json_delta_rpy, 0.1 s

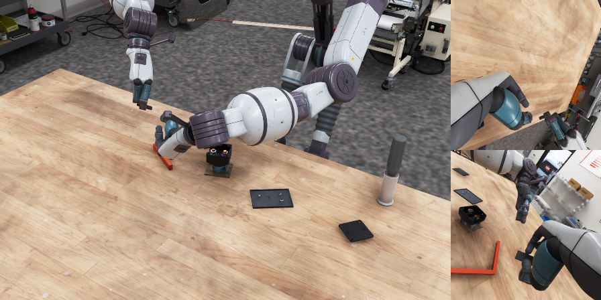R 721 -243 924, 13 -3 -99, 81 58 9, 6, tips 24 40 134, 27 76 135, 9 55 79. L 798 -107 942, -62 -79 -2, -29 21 93, 4, tips 21 -41 153, 24 -75 155, 9 -54 93. Base. Camera 1772 676 1699, -71 -42 -56, -52 85 3

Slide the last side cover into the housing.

{"right": {"position": {"x": 8.2, "y": 8.4, "z": 6.6}, "rotation": {"roll": 0.1, "pitch": -0.9, "yaw": -2.7}, "grip": 0.00}, "left": {"position": {"x": -2.6, "y": -6.8, "z": 0.6}, "rotation": {"roll": 0.1, "pitch": 0.8, "yaw": 0.5}}}
